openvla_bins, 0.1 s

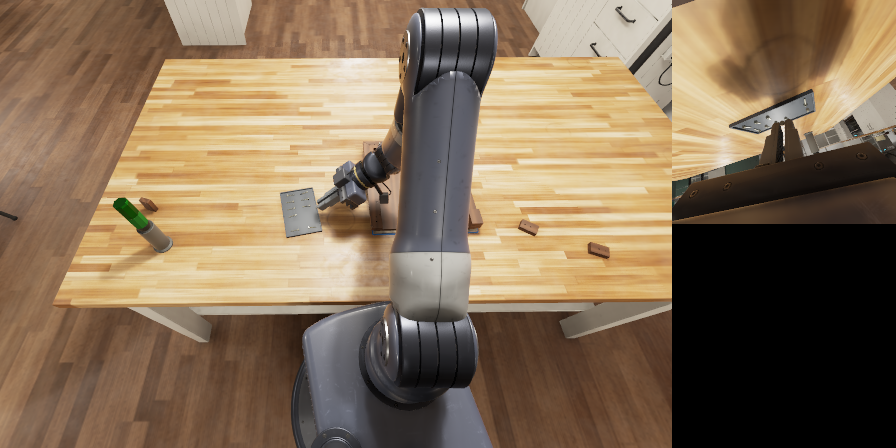R -35 -54 816, -74 45 50, 10 81 -58, 6. Base. Camera 1480, 0 -51 -86

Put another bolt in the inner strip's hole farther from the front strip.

145 126 126 119 138 121 0 128 128 128
